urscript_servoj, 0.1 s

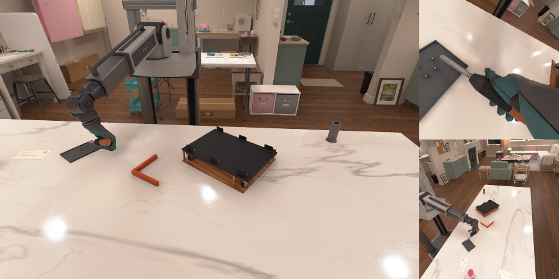R joints 9 75 177 10 -84 -155, 668 -80 30, 39 -18 -90, -71 56 -42, 0, tips 64 97 78, 21 43 87, 5 34 80, -11 32 75, -28 39 72. Torso joints 685. Base. Camera 1408 440 573, -85 -8 -52, -9 100 -1
servoj([0.1492, 1.3166, 0.177, 0.1733, -1.4742, -2.7065])
rq_move(255)
set_thumb([0.064, 0.097, 0.078])
set_index([0.021, 0.043, 0.087])
set_middle([0.005, 0.034, 0.080])
set_ring([-0.011, 0.032, 0.075])
set_little([-0.028, 0.039, 0.072])
set_torso([0.685])
set_base([0.000, 0.000, 0.0000])

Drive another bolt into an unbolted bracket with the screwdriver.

servoj([0.1495, 1.3116, 0.177, 0.1638, -1.4810, -2.7025])
set_thumb([0.064, 0.095, 0.080])
set_index([0.021, 0.041, 0.082])
set_middle([0.005, 0.034, 0.074])
set_ring([-0.011, 0.032, 0.069])
set_little([-0.028, 0.038, 0.069])
set_base([0.000, 0.000, 0.0001])
